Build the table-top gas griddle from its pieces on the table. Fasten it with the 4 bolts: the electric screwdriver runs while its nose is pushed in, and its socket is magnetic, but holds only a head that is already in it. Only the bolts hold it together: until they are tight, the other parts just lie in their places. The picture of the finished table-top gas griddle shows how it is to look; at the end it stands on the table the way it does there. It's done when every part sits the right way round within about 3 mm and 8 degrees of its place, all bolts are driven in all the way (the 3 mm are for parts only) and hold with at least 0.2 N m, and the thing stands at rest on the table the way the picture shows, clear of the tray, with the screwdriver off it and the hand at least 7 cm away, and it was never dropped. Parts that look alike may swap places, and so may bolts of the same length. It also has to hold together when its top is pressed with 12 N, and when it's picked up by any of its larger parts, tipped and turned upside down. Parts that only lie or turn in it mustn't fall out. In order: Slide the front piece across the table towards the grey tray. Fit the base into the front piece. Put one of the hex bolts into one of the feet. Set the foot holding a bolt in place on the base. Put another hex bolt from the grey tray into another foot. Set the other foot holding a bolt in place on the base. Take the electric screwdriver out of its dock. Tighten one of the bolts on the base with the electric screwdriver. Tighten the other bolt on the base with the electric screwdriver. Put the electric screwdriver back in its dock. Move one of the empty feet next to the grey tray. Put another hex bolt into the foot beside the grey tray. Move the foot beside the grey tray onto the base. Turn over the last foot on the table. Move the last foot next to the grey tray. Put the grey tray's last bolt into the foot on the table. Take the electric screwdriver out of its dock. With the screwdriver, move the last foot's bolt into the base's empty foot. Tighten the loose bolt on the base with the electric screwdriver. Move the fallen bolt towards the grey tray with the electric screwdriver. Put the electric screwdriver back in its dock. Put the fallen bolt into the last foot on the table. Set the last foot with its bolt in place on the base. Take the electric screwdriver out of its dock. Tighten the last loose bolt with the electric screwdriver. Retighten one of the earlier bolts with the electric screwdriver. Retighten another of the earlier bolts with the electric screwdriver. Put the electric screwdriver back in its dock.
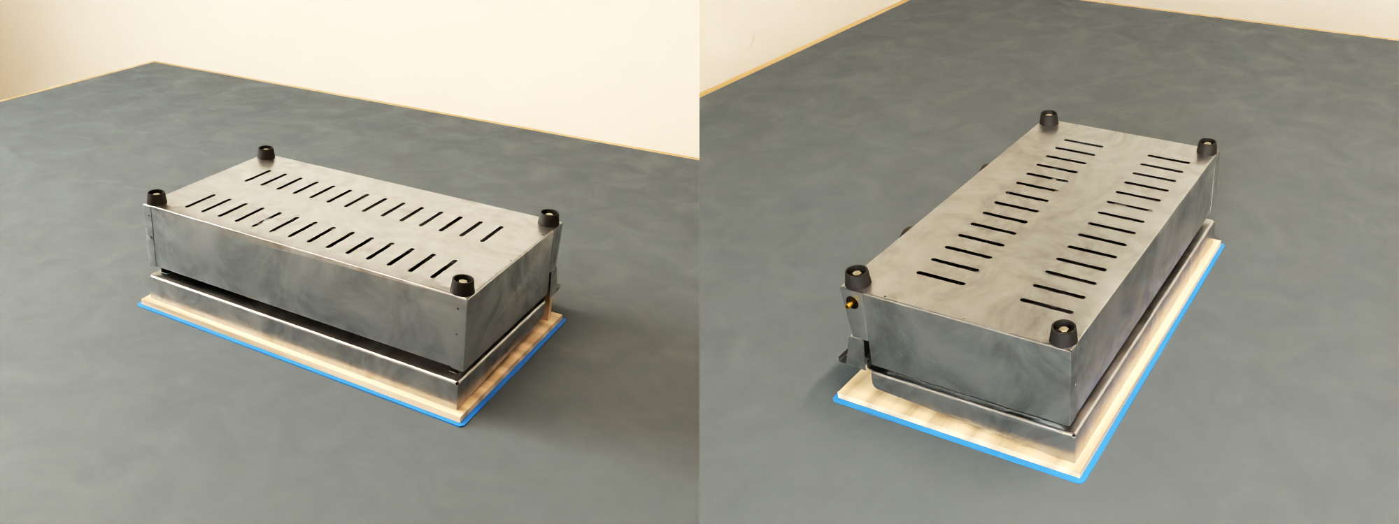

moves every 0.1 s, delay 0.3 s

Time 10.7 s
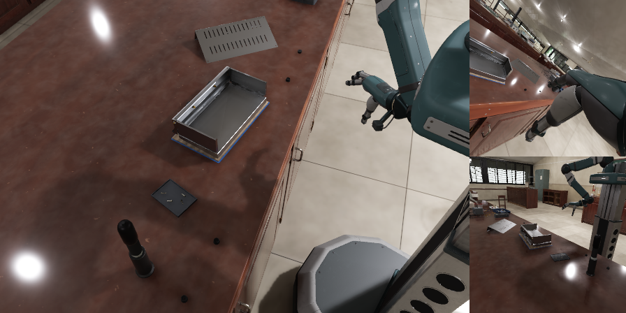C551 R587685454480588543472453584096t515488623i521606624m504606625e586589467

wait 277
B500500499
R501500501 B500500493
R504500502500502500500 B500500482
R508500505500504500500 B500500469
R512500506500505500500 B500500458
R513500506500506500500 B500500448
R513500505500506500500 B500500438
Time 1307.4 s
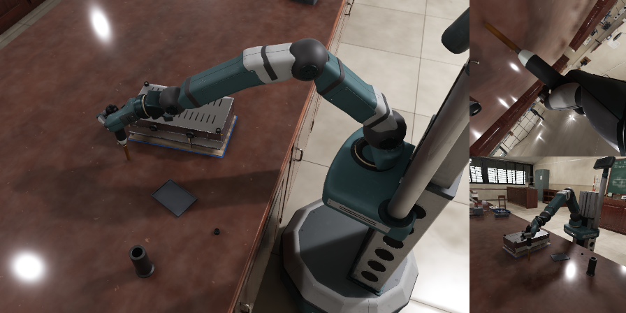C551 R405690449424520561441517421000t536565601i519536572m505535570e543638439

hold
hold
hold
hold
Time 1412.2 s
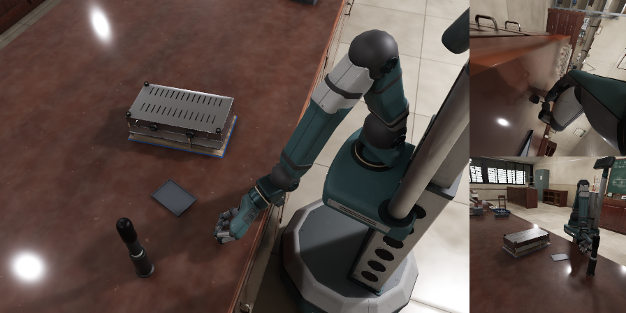C551 R487728377419556518478499402000t518536607i519553608m507544570e573620419

hold
hold
hold
hold
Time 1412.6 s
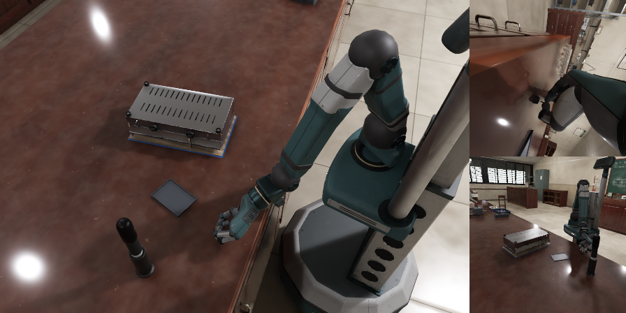C551 R487728377419556518478499402000t518536607i519553608m507544570e573620419

R500501500
R500505500e500505500
R500508500e500509500
R500506500
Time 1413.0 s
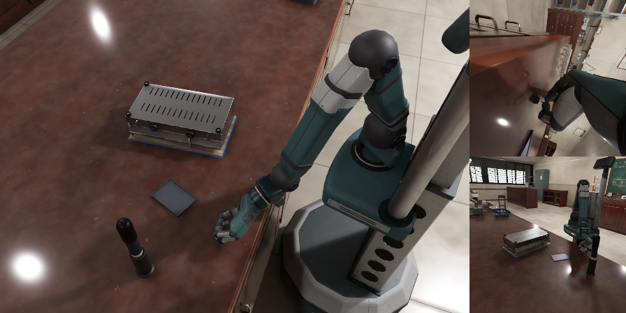C551 R487729377419556518478499402000t518536607i519553608m507544570e573620419

hold
hold
hold
hold
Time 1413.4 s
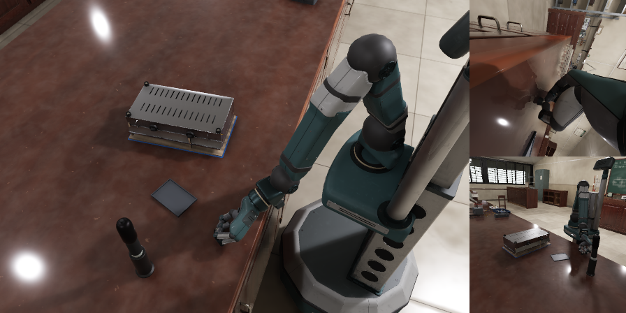C551 R487731377419556518478499402000t518536607i519553608m507544570e573623419

hold
Ri500499499
Rt500501500
Rt500499500i500501500
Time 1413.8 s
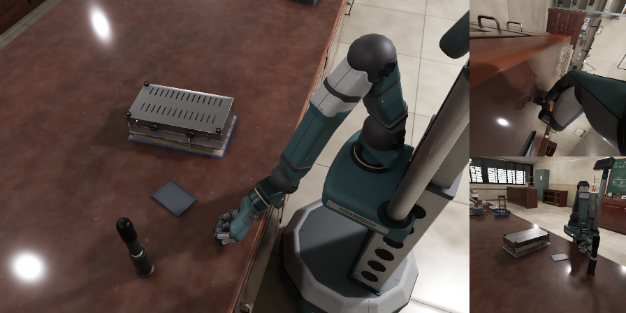C551 R487731377419556518478499402000t518536607i519553608m507544570e573623419

R500499499t500497500i500503500
hold
Rt500501500i499505500m500500502
Rt500498500i499507500
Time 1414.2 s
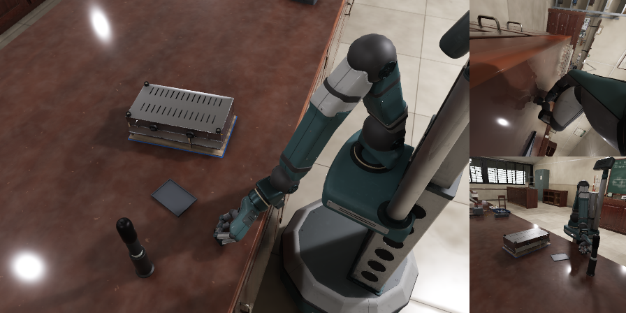C551 R487731377419556518478499402000t518535607i519554608m507544570e573623419

Rm500500502
R501499501m500500502
hold
R500499500m500500502
